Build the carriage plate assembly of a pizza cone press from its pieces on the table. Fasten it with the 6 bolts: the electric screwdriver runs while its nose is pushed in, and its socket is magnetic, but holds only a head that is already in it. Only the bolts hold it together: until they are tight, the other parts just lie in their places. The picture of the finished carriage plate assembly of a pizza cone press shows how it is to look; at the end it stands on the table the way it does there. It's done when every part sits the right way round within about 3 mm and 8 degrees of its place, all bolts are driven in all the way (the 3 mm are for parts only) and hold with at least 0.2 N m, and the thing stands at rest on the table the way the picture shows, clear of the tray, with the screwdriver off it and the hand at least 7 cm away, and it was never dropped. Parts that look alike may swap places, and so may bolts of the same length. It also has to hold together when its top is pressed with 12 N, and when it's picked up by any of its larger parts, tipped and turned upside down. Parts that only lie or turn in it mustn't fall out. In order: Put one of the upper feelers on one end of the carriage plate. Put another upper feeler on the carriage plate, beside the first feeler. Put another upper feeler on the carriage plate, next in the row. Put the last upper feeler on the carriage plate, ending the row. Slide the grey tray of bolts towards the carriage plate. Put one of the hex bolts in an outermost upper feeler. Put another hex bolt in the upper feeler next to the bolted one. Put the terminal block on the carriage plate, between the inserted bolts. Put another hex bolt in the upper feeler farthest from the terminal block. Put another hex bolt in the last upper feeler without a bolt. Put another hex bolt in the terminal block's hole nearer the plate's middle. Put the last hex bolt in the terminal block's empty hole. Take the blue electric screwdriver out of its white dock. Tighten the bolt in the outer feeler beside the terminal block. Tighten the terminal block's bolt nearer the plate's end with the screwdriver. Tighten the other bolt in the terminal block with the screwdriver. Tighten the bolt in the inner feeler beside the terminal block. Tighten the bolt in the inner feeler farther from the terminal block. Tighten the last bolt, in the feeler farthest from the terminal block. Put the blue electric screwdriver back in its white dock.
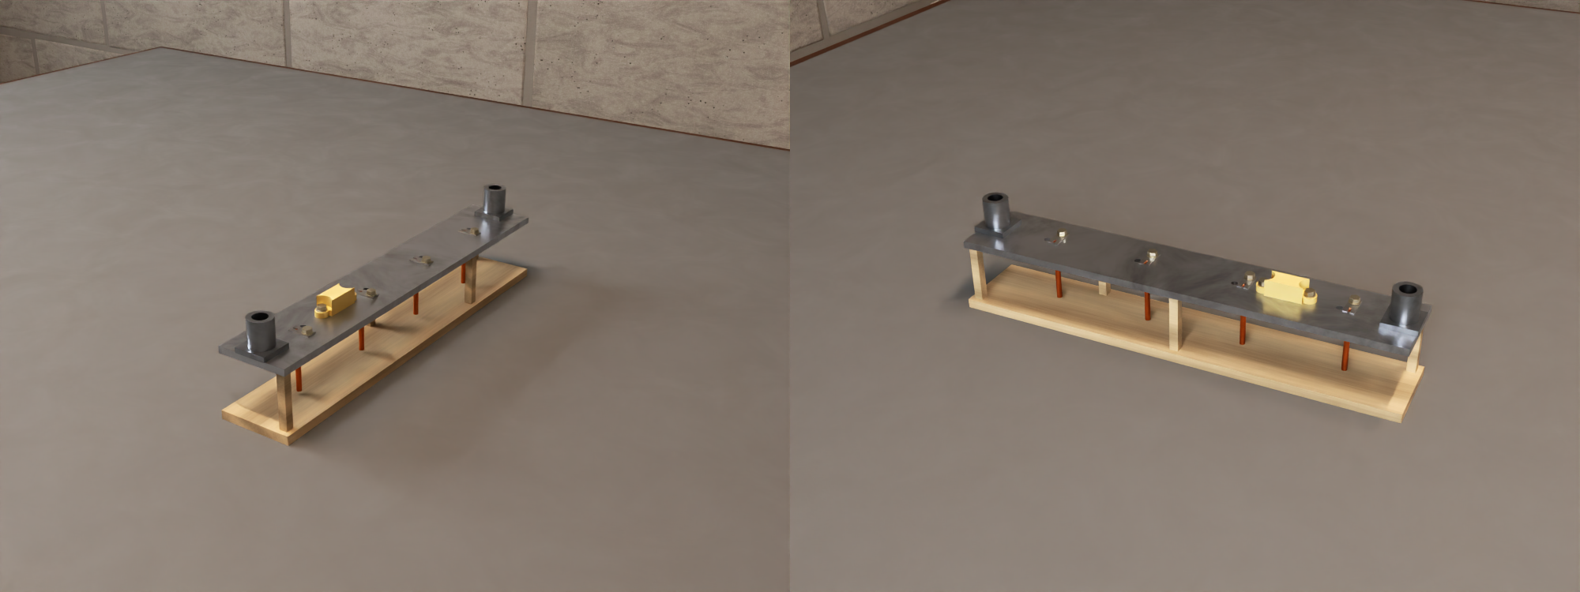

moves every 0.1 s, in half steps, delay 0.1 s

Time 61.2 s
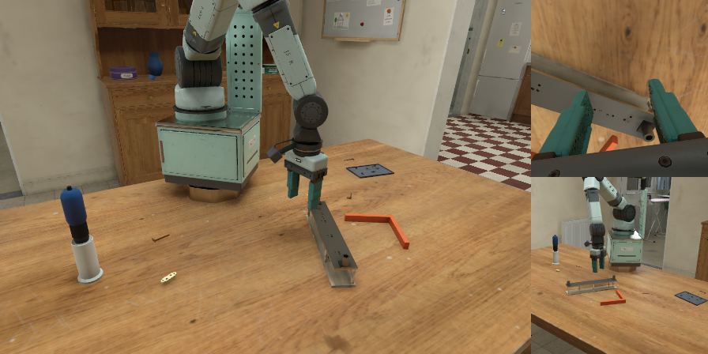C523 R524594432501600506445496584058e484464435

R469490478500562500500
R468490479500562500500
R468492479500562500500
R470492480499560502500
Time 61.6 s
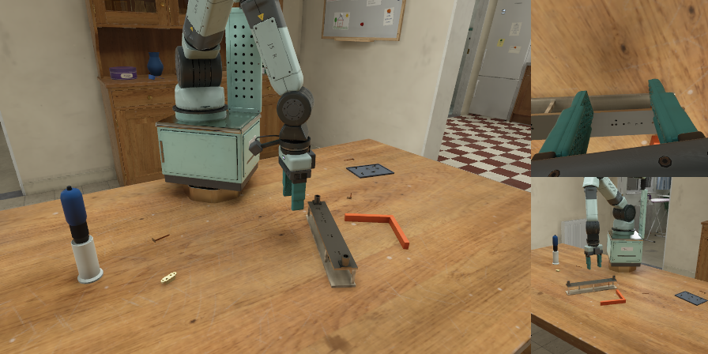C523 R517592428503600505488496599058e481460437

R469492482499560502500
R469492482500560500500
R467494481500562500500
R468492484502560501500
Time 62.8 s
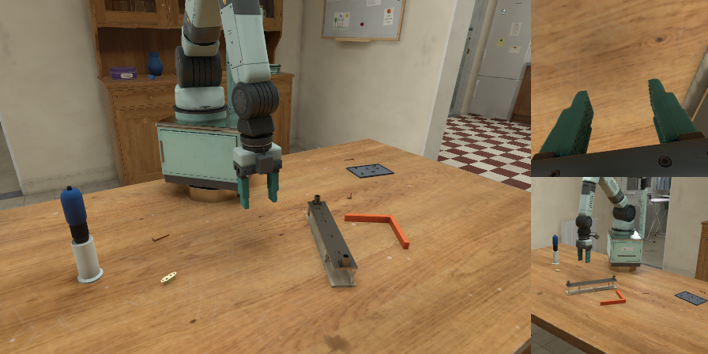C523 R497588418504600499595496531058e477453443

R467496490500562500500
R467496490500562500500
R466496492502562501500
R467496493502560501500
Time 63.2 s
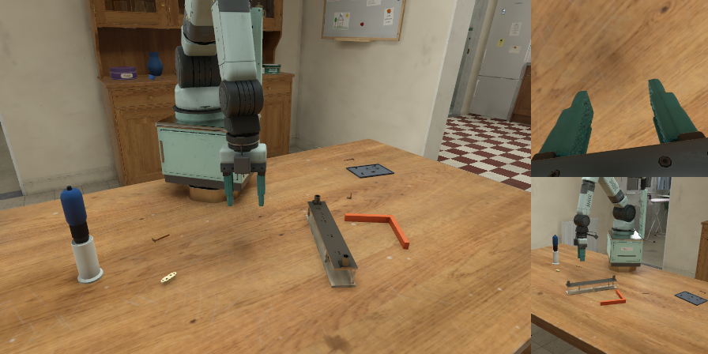C523 R489587416503600498599497485058e475452444

R467496493500560500500
R466498495500560500500
R466498495502560501500
R466498495502560501500
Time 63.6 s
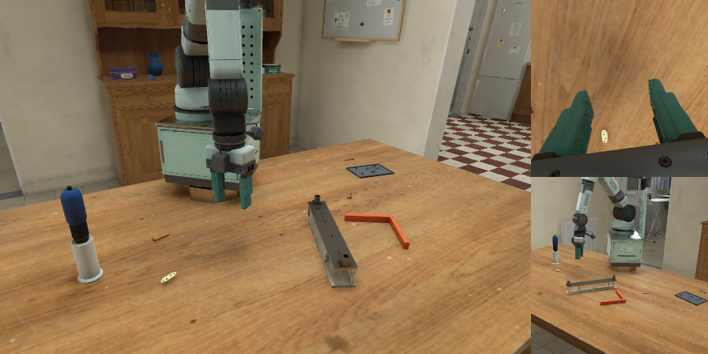C523 R482587415502600498582497443058e475451444

R466500495500562500500
R465500496500562500500
R466500499502560501500
R466498499502562501500
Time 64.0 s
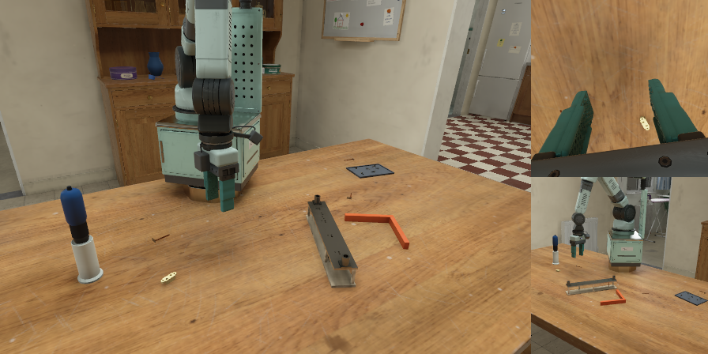C523 R475586414500600498549498413058e474451444

R466500499500562500500
R466500499500562500500
R466502499500562500500
R468502500500562500500
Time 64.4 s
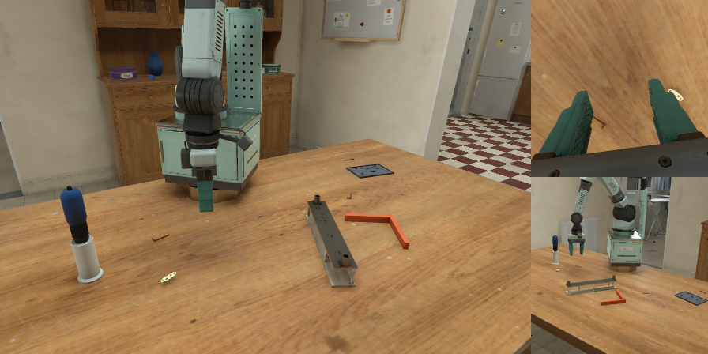C523 R468586414499600498504498400058e473452444

R467502502500560500500
R467502502500560500500
R467504502500562500500
R467504504501560498500
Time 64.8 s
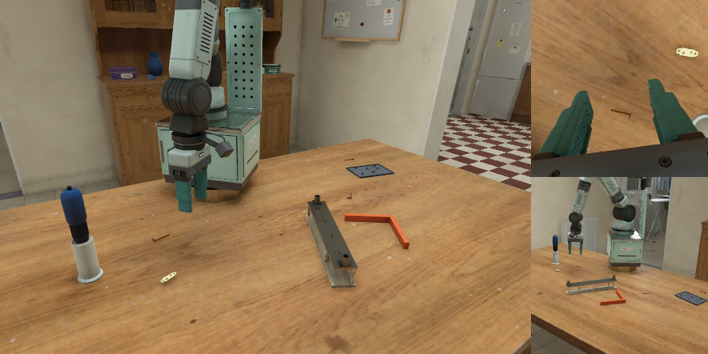C523 R461587414499600499459498409058e473452443

R467504504501562498500
R467506504502562501500
R467508506502562501500
R468508507500560500500
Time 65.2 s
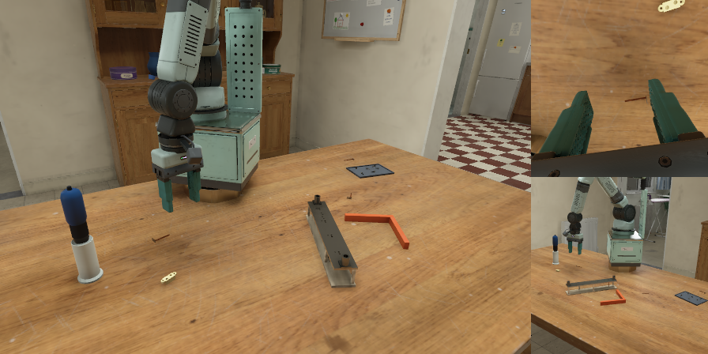C523 R454588415499600500423499436058e472454440

R468508507500560500500e482506487
R468510507500560500500
R470512508500562500500
R470512508500562500500
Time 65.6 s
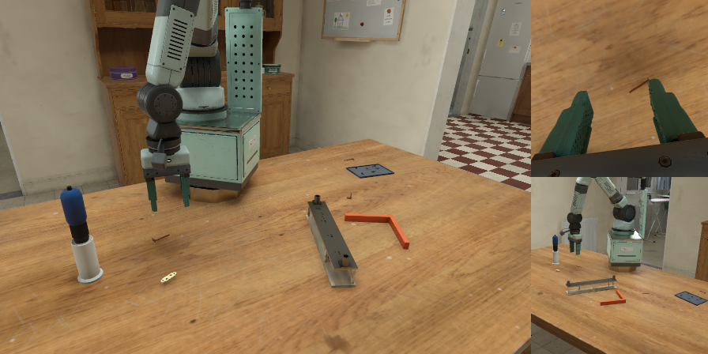C523 R447590417499600501403499477058e469456438

R470514508498560499500
R469518510498562499500
R469522510500562500500
R472524509500560500500
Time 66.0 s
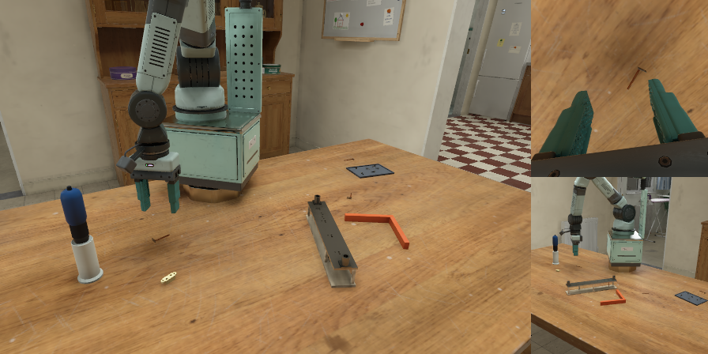C523 R441594419500600500402500522058e464459434

R473530510500558500500
R475532511500554500500e472526472
R478538510500546500500
R484540507500538500500
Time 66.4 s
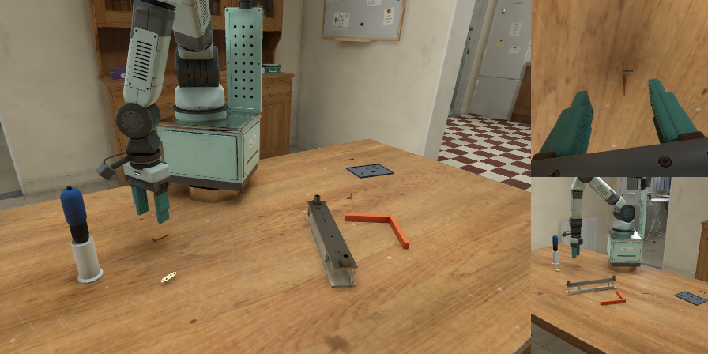C523 R436601421500600501418500558058e458464428

R488542505500526500500
R492538502498514499500
R496530502498508499500
R500520500
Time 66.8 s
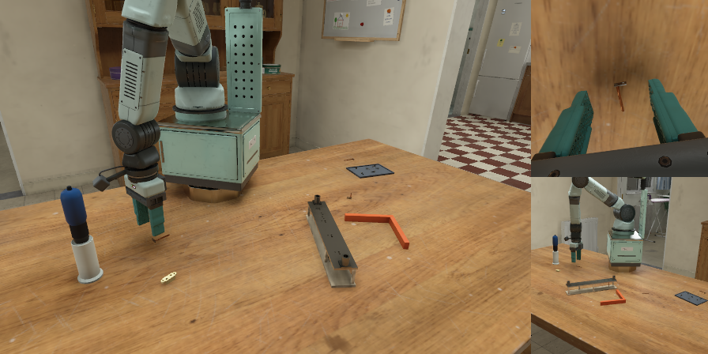C523 R434609422501600500428501569058e456472422

R500512500
hold
hold
hold
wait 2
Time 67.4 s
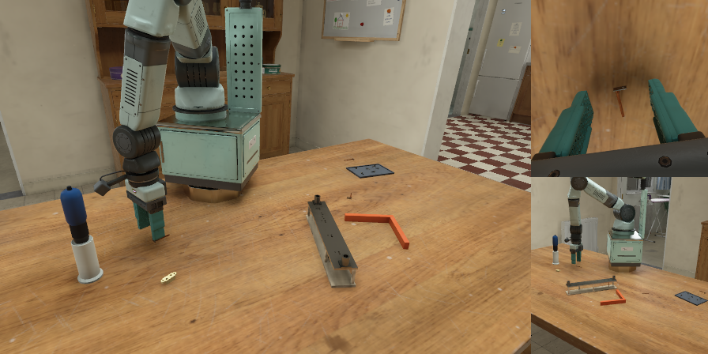C523 R434611422501600500428501569058e457474421

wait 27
R500502500500500500464
R500506500
R502508501
R502510501502498501500
R500510500
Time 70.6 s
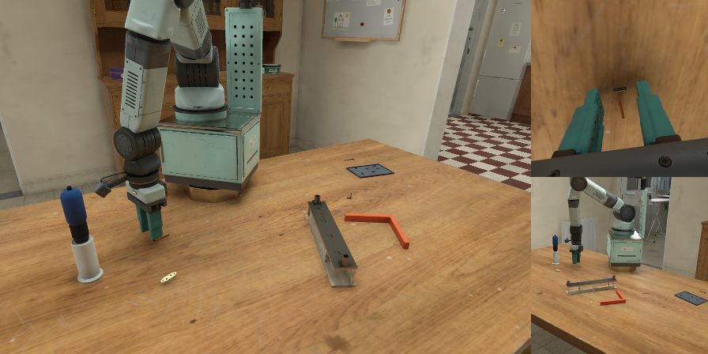C523 R434612422501600500427500569023e458476420

R500510500500498500500
R502510501
R502510501500498500500
R499510502
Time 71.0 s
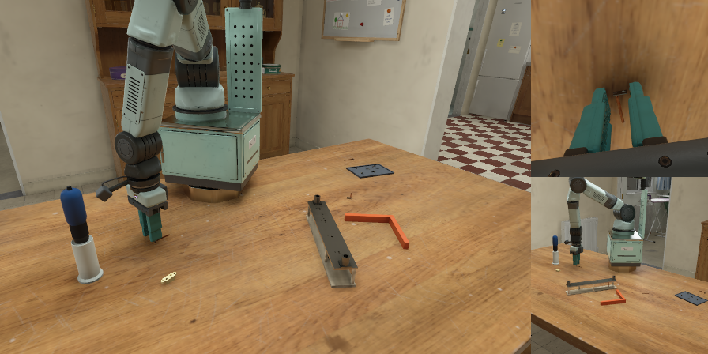C523 R434614422500600500426500568022e459478419

R499508502
R500508500
R500510500
R500508500
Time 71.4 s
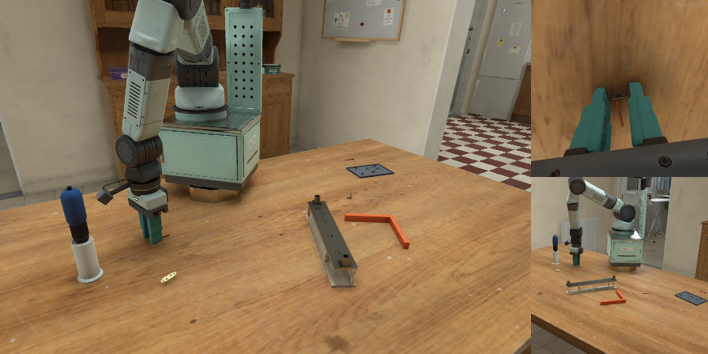C523 R434616422501600500426500568022e460480417

R500506500
R500506500
R500506500
hold
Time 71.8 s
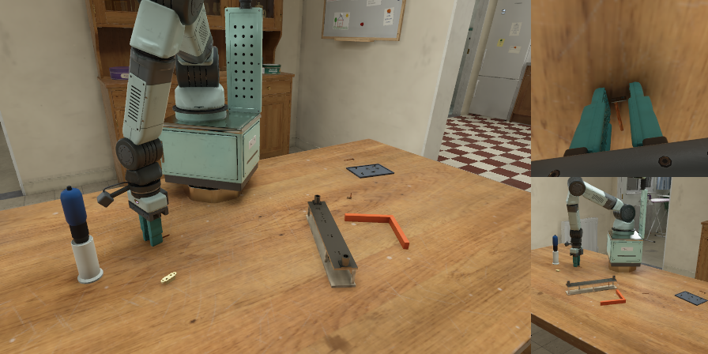C523 R434618422500600500426500568022e460482417

R500500500
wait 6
R503500499
R503502499500500500478
hold
R500502500
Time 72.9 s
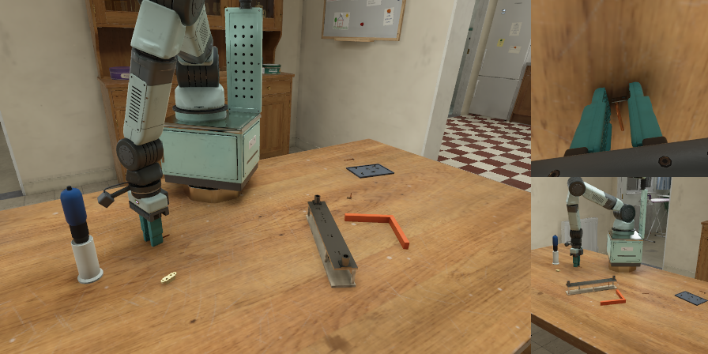C523 R434618422500600500426500568014e461482417

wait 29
R500500500
R500492500
R502480501
R510466499500496500500
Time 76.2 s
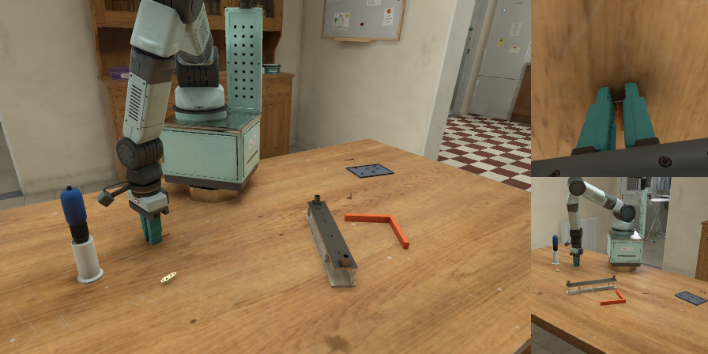C523 R434616422500600500426500568014e460480418

R520456498498492499500
R536454493496482495500
R553460491495470493500
R567466492493458489500
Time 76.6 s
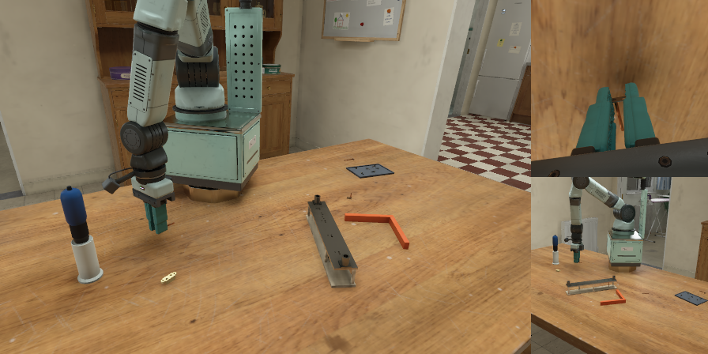C523 R444606421504600497416505554014e462469424

R574470492491452488500
R577476494492448486500
R579480495492448486500
R580482497492448486500
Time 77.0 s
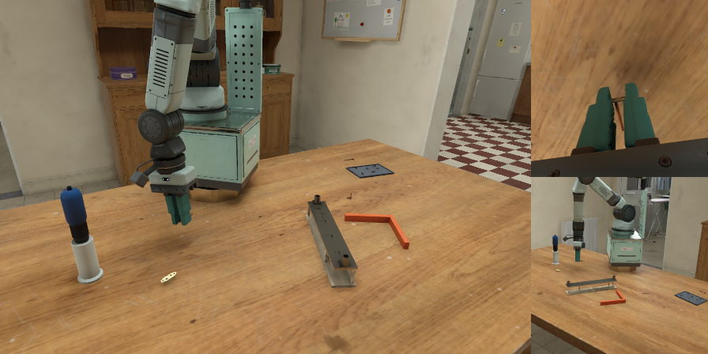C523 R458601420514599495404515523014e468464429

R579482499492448486500
R578484501492448486500
R579486504492448486500e530492515
R578488505492448486500
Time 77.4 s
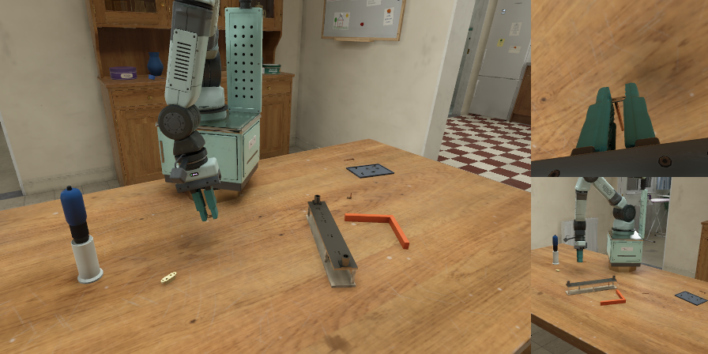C523 R477597420527596497406526479014e474461433

R578488508492448486500
R579490511492448486500
R579490515492448486500
R578490517492448486500
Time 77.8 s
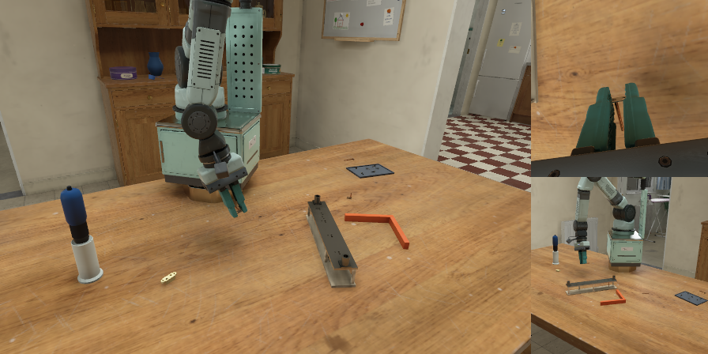C523 R491595422535594502421531448014e479461436

R575490518493448484500
R573490521493448484500
R573492526493448484500
R573492526493448484500e532506509
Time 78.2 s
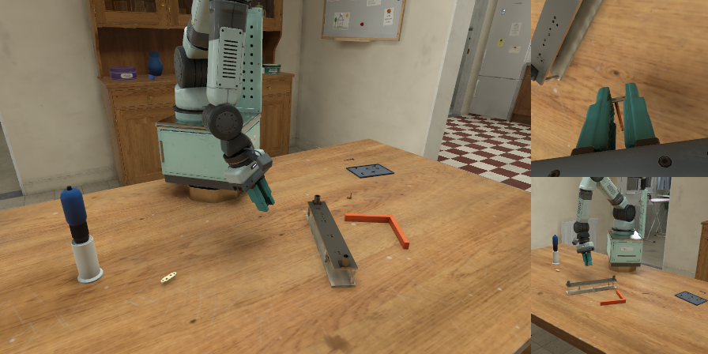C523 R507593426542590512450534421014e484461437

R574492528493446484500
R569494528493448484500
R570494531493448484500
R568494534495446485500
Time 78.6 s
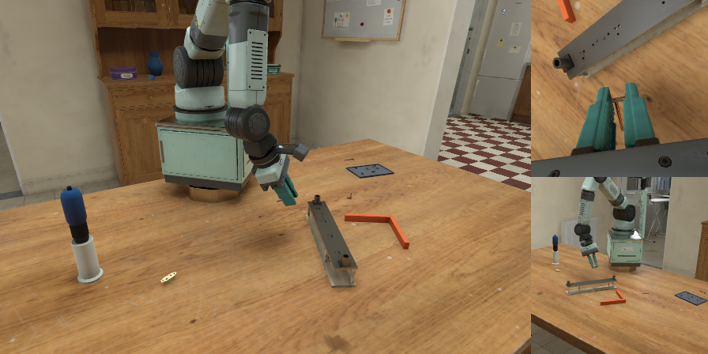C523 R523592433545586525489533406014e490463439

R563496534496448484500
R563496534496446484500
R562496536496446484500
R560500537496446484500
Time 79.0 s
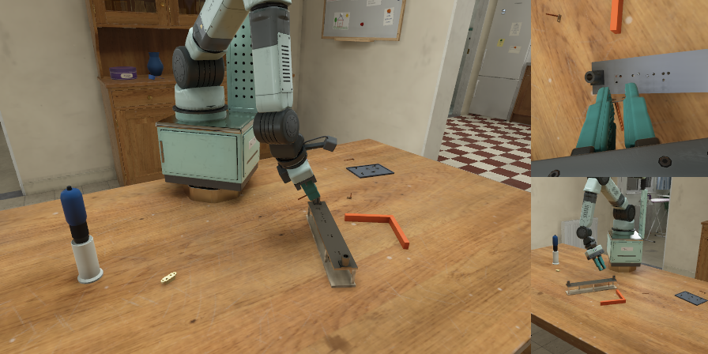C523 R536591440542582540530529409014e497466440

R555502536497448482500
R557502537498446483500
R554504535498446483500
R554506538498444483500e544534511
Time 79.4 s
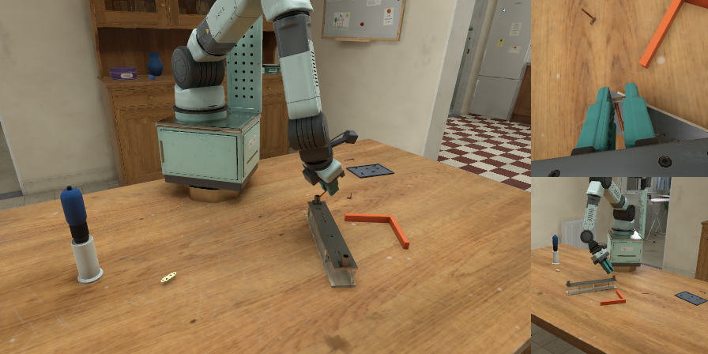C523 R548592448533578553566521428014e504472441

R551508536499446481500
R550512538499446481500
R546516536501446482500
R545520535500448484500
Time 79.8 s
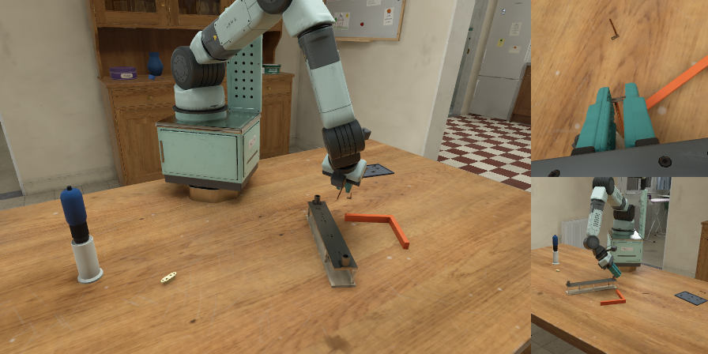C523 R559594456519574564591510460014e513480443

R540524530502452485500
R535530527502458488500
R526534519501468491500
R516538512501480494500
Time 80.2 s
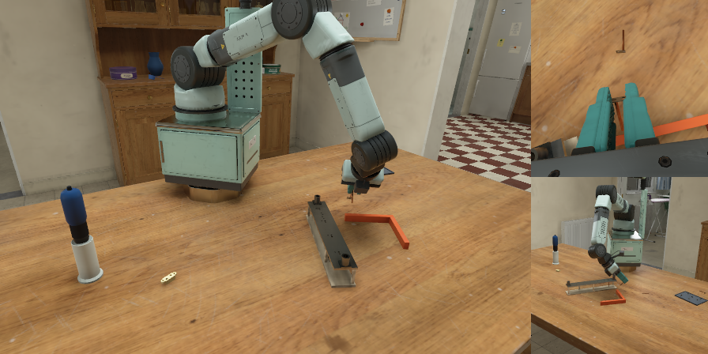C523 R566600461506573569600502490014e521491445

R510542503500490496500
R502534497
R500522496
hold
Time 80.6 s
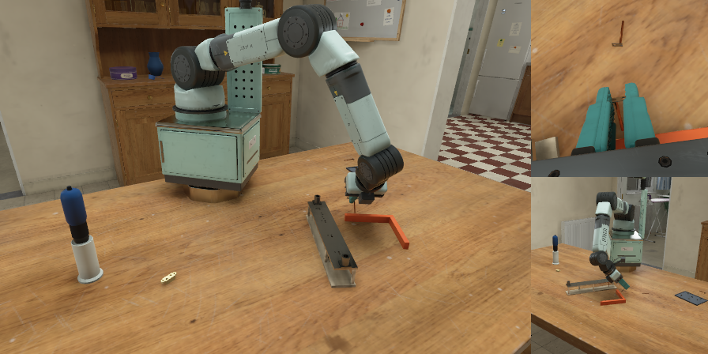C523 R567607461504572569600500495014e523498444

hold
R500500500
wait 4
R500500500500498500500
hold
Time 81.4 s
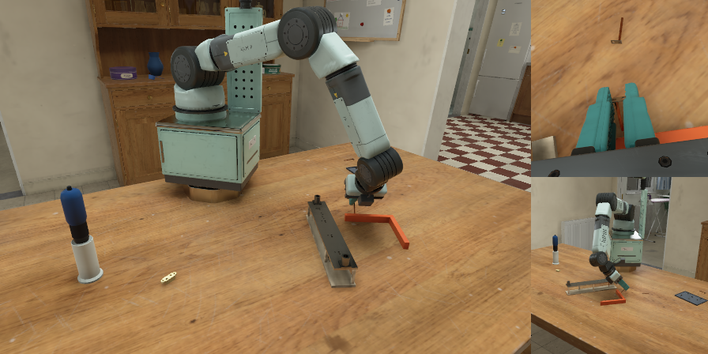C523 R567608461504572569600500495014e523499444

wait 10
R499500497
R500500496
R501500491495502501500
R499498490487502502500
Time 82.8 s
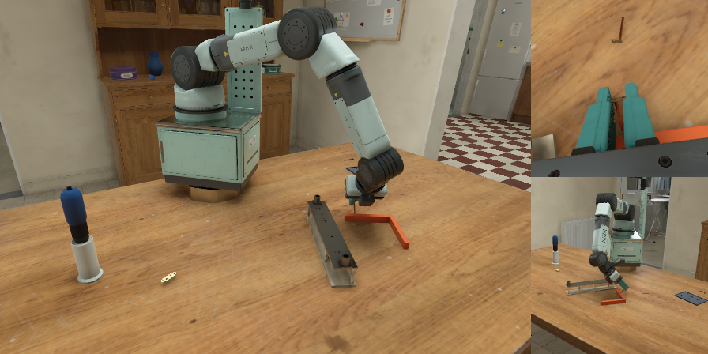C523 R567608460503573569600500495014e523498444

R500494488477500500500
R500492488469500501500
R500492488464500502500
R498494487464500502500
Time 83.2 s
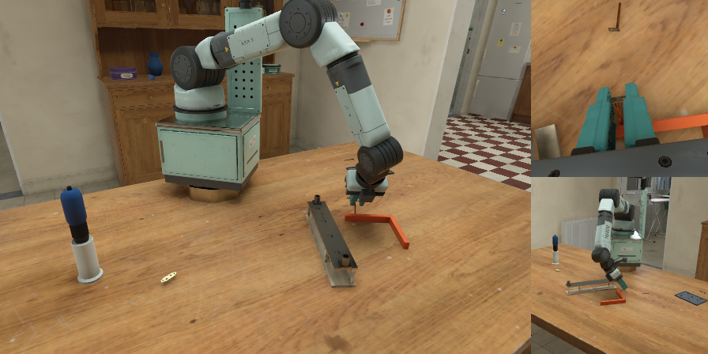C523 R567607458503583555600500494015e525489451

R499496486462500501500e516456565
R500498484462500501500
R501498487461500503500
R499498486461500503500
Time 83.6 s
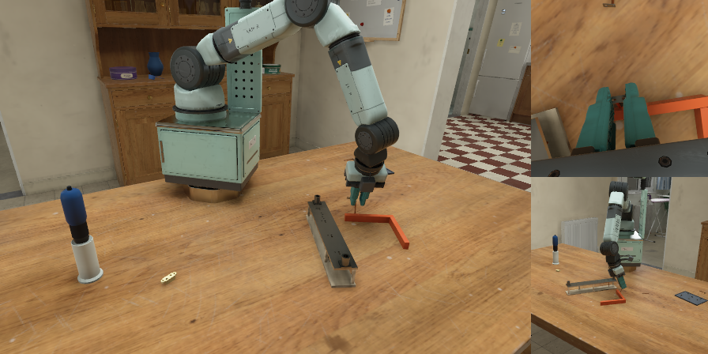C523 R567606455502595531600500495015e528481464

R501498487464500502500
R501500487468500500500
R501502491474500501500
R500500493481500501500
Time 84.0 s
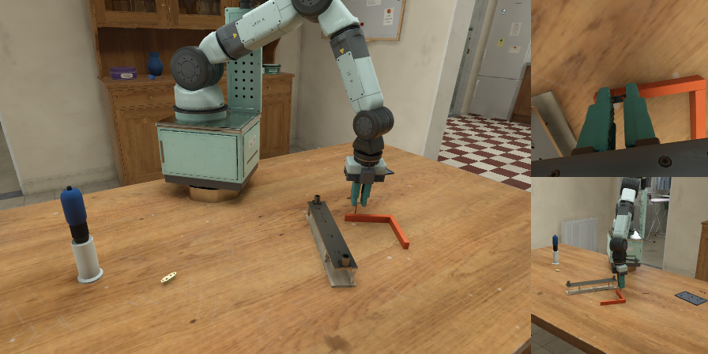C523 R566606452501600506600500494015e532479477

R499500497490500501500
hold
R500500500
hold
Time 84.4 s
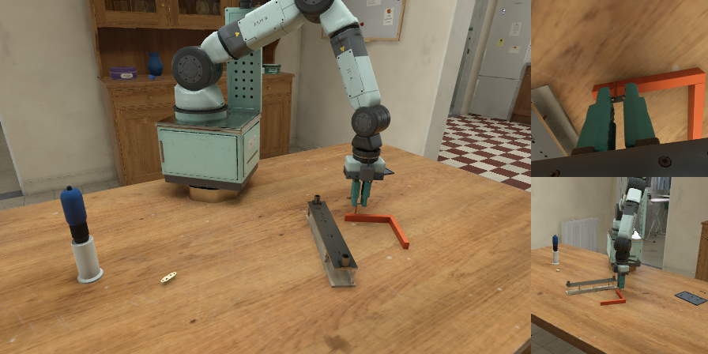C523 R567606452500600500600500494014e532479481

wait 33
R500498500
R499490502
R498482503500498500500
R496474502499490497500
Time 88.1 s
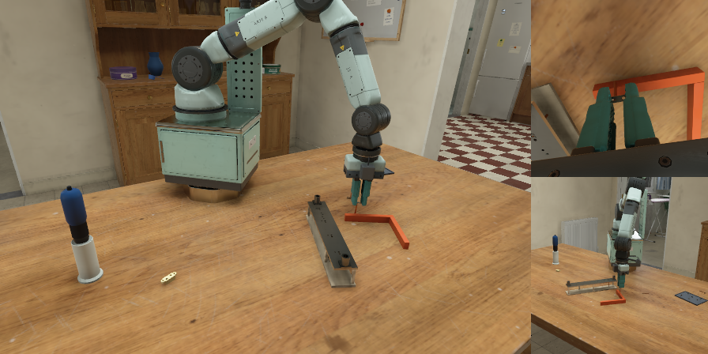C523 R566604452500600500600500495014e532477481

R492470498500480496500
R488472493501466494500
R483478490502454492500
R482482487503446490500
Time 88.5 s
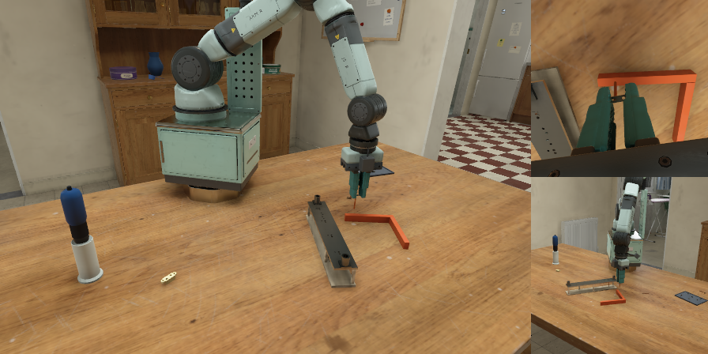C523 R564598451504600501598495518014e526471476

R481484485505442491500
R479486484505440491500
R479488484506440490500
R479490484508440491500
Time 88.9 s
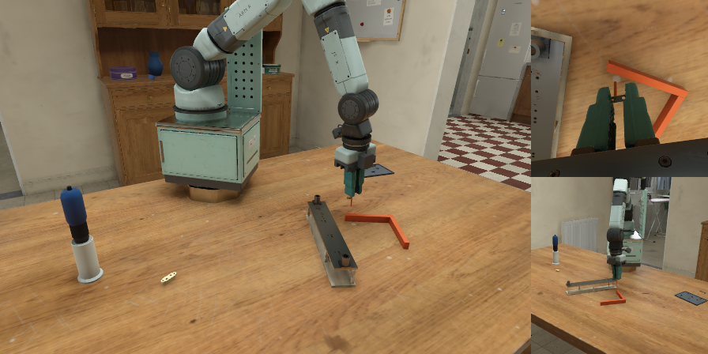C523 R560595448510599508580487558014e517467462

R481490480509438492500
R482490478510438494500
R483492481510440494500
R483494481512440495500
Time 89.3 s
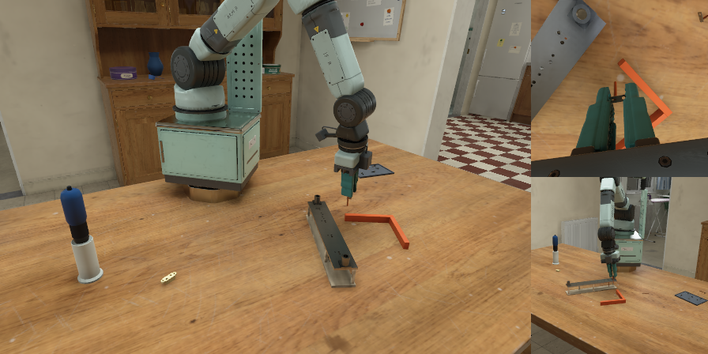C523 R556593444509598519546479586014e508468449

R482494478511438497500
R484496479511438497500
R486498480512438500500
R488498481512438502500
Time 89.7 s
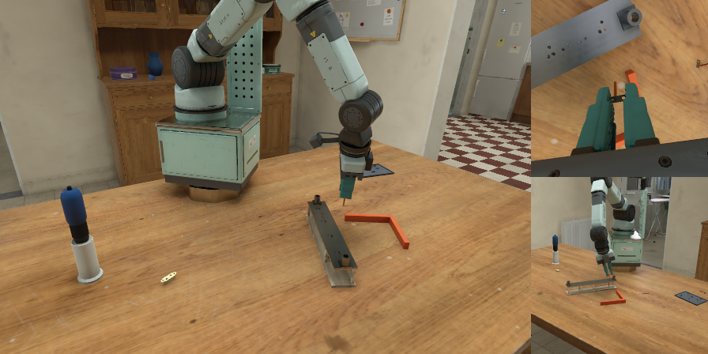C523 R553592439500595530503470595014e504473440

R488496481512438502500e507530483
R488498481511438501500
R489498482510436503500
R490500485510438506500
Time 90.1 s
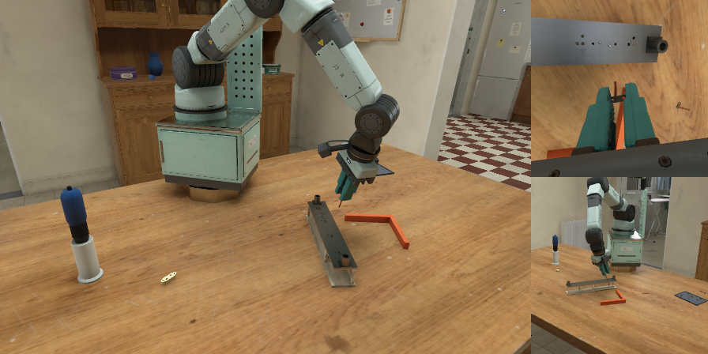C523 R550591436483593534462462584014e506479436

R490498485509438508500
R490500485508438509500
R491500488507438508500
R490502490507438508500
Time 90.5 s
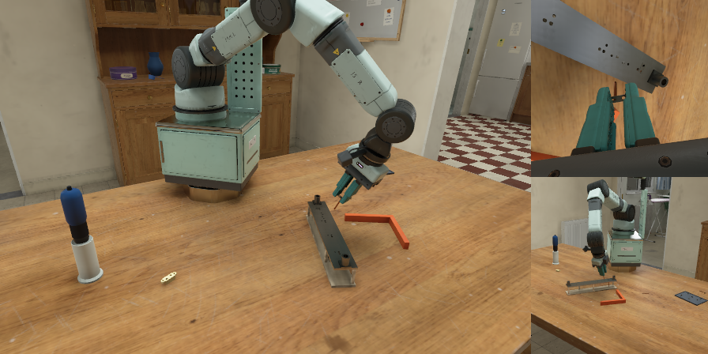C523 R548591433463589528431454556014e510486436

R491502488506440510500
R490504490503442511500
R491504492501444510500
R491504495501452510500
